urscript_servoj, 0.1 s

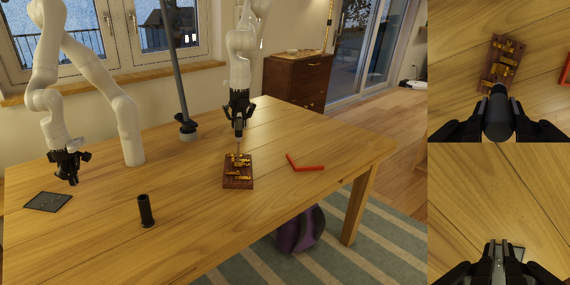R joints -94 27 -42 125 28 38 83, 212 -607 109, 0 1 -100, 77 -63 -1, 10. L joints 25 30 -26 82 13 70 149, 433 6 245, 1 -2 -100, 36 93 -1, 31. Camera 1186 -616 687, -73 49 -48, 57 82 -3
servoj([-1.6339, 0.4658, -0.7261, 2.1840, 0.4855, 0.6696, 1.4466]) # right
rq_move(225) # right
servoj([0.4298, 0.5207, -0.4518, 1.4267, 0.2277, 1.2298, 2.6065]) # left
rq_move(162) # left

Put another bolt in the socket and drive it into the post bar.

servoj([-1.6352, 0.4393, -0.6530, 2.2084, 0.4451, 0.6287, 1.3103]) # right
servoj([0.4296, 0.5203, -0.4521, 1.4249, 0.2271, 1.2321, 2.6072]) # left
rq_move(255) # left
